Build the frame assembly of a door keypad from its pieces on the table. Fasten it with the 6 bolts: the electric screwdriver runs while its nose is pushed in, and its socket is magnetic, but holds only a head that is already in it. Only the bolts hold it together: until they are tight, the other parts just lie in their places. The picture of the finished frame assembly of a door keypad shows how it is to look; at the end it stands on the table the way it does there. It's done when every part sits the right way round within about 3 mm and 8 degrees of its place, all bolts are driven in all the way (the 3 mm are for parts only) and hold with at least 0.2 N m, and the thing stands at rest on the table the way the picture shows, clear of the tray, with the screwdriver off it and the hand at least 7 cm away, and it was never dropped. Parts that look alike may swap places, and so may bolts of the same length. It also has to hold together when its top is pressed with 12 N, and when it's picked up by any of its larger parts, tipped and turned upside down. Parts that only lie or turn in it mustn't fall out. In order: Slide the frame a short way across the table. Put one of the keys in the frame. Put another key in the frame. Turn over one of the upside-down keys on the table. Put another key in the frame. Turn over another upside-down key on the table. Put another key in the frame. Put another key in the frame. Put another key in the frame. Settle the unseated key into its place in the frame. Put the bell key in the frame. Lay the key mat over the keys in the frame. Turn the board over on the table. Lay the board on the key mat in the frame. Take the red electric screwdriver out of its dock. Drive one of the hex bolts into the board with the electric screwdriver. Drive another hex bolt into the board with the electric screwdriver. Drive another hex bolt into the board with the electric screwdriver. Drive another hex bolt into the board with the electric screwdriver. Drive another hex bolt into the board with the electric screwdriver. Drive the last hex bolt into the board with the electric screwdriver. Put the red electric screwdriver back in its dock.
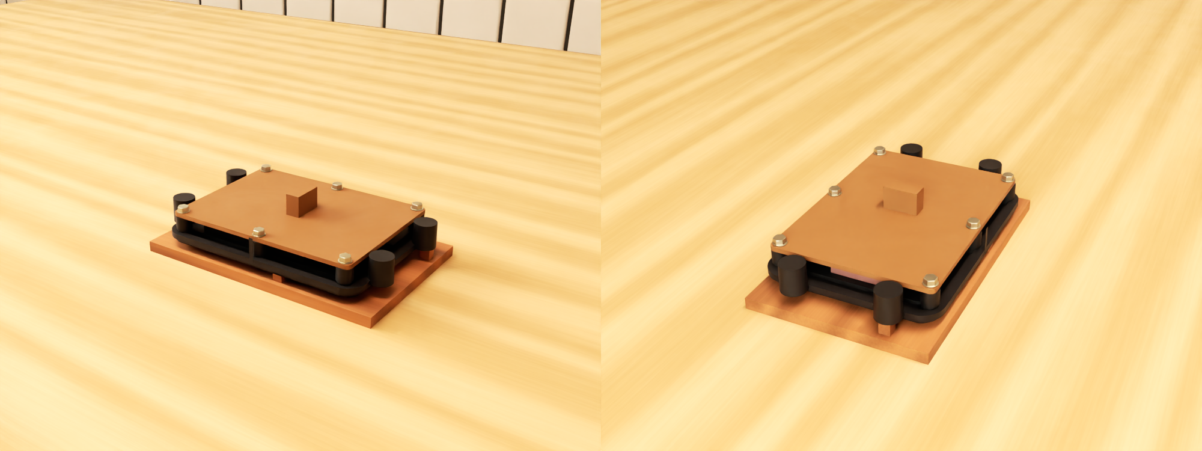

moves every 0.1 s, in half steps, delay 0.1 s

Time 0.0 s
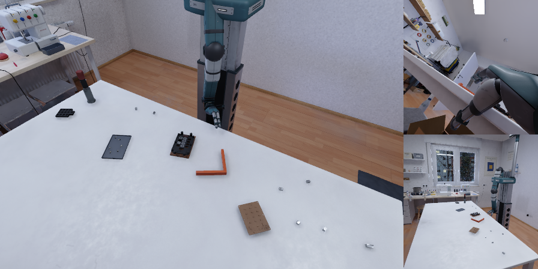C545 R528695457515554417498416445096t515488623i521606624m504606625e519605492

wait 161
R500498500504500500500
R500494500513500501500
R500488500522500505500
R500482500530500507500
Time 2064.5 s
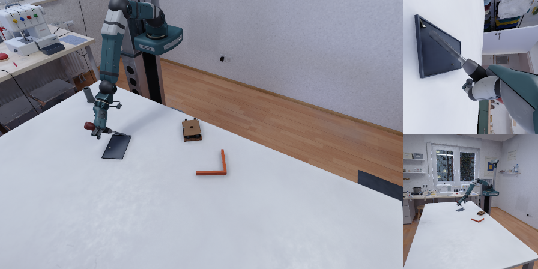C545 R380680425443577472536492407000t535565602i520540565m505540564e413573521

R498516507507508489500
R508516506504502494500
R510510503501500497500
Ri502509493
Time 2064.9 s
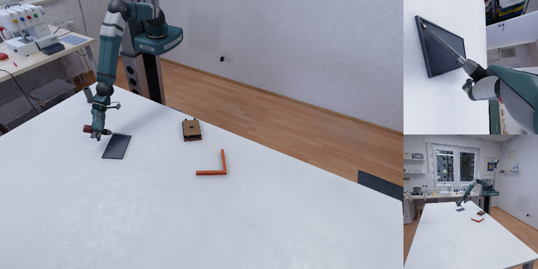C545 R378684427448583480530496405000t535565602i520540565m505540564e412575521

hold
hold
hold
hold
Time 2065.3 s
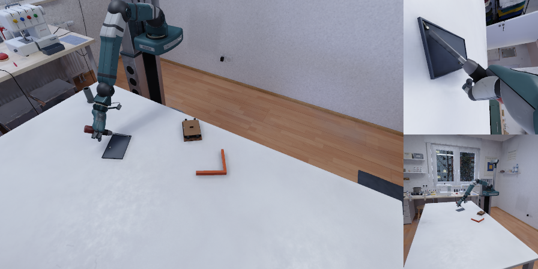C545 R379685427448583480530495405000t535565602i521540564m505540564e412575521

hold
Ri501509494
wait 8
Ri501509494
hold
hold
hold
hold
hold
Rm501505496
hold
hold
hold
hold
hold
Rm500505496
hold
hold
hold
hold
hold
hold
Rm499505496
hold
hold
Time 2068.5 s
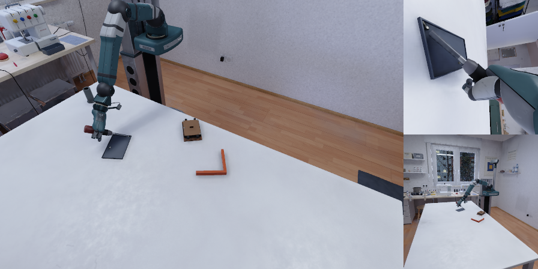C545 R379685427448583480530495405000t535565602i520540565m505540564e412575521

hold
Ri501509494
hold
R504498501504500499500m501505497
R507500502508498497500
R509500501
R509500501
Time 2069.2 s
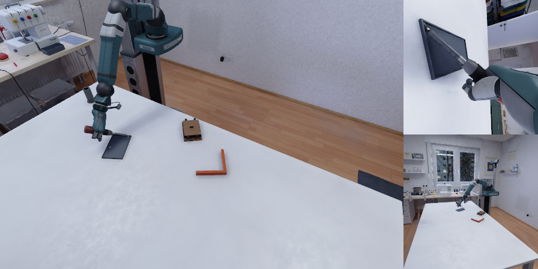C545 R379685427449584482530498405000t535565602i520540565m505540564e412575521

R506500500501500497500m500505496
R506500500
R507500502
R505502502
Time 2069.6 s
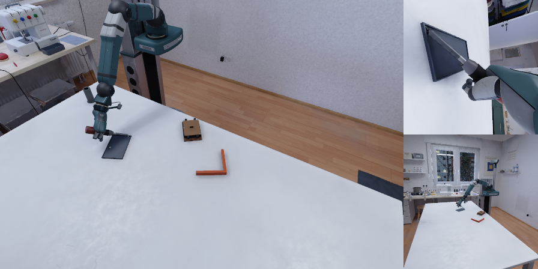C545 R380686427450585483530498405000t535565602i520540565m505540564e413575521

R503502501
R503504503
R505502502
hold
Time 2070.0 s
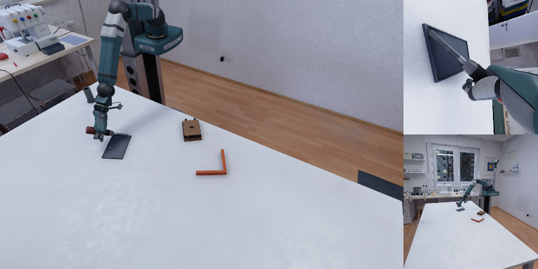C545 R381686428450585483530498405000t535565602i520540565m505540564e413575521

R503500497503496503500
R504500492508492506500
R505500490510490505500
R506500487510490505500
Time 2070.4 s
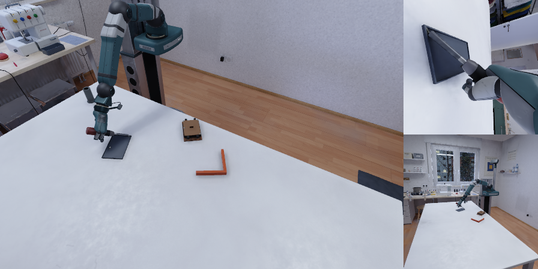C545 R381686426449585484533501405000t535565602i520540565m505540564e413576520

R506500487511488507500
R508500487511488507500
R508500487508488506500
R509502489508488506500
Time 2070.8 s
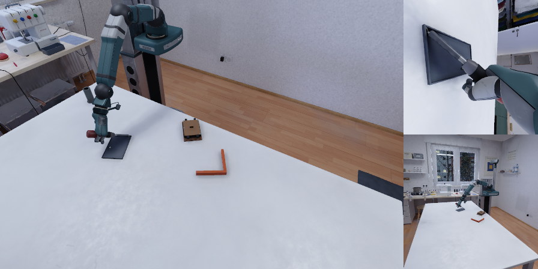C545 R383686423447584487540510409000t535565602i520540565m505540564e415579519

R511502488508488506500
R511500488506486506500
R511500488507486508500
R511500488506486506500
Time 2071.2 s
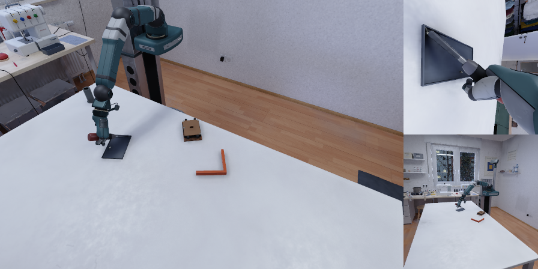C545 R385685420444582487547518413000t535565602i520540565m505540564e416582518

R512500487506486506500
R514498487506486506500
R514498487505486507500
R514498487505486507500
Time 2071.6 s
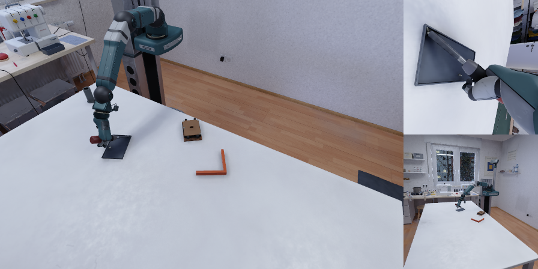C545 R387685416442580486554525419000t535565602i520540565m505540564e417585517

R516498486504488505500
R516498486504488505500m501504495
R517496488504488505500
R517496488504488505500
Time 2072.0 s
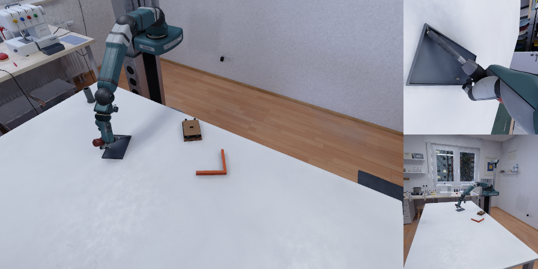C545 R390685413439577483560531426000t535565602i520540565m505540564e419589516

R512498492503490503500
R506498498501496502500
hold
R501496502m500505496
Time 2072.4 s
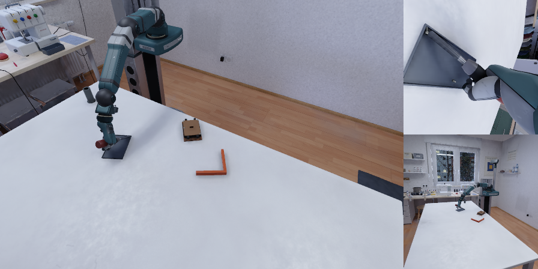C545 R392685411438576480564535431000t535565602i520540564m506540563e420591515

R501494502
R501494502
R501494502
R500494500
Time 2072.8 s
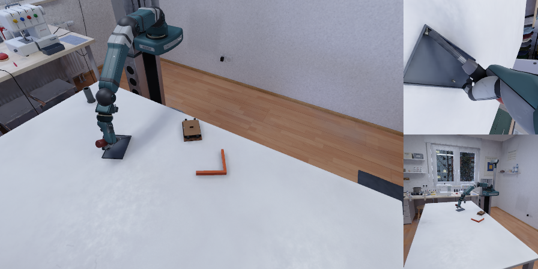C545 R392684411438576480564534431000t535565602i520540564m506540563e420590515

R502494499
R501496497
R501496496
R499494496i502509494
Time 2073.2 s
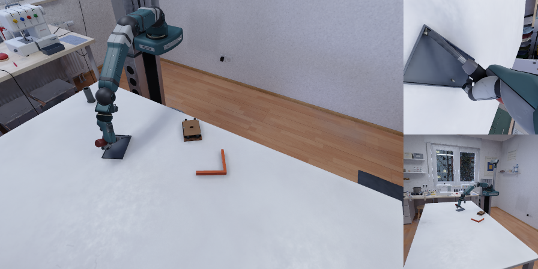C545 R392683411438576480564534431000t535565602i520540564m506540563e420590515

R501492496
R500490494
R502486495497500499500m500505497
R506478500494498500500
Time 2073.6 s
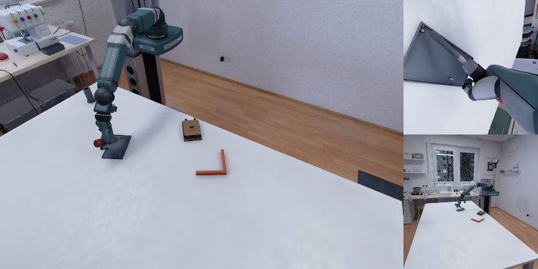C545 R391682410438576480563534431000t535565602i521540564m506540563e420591515

R512470504487496505500
R516468509479492507500
R519466512474492509500i501509493
R522464514470492511500
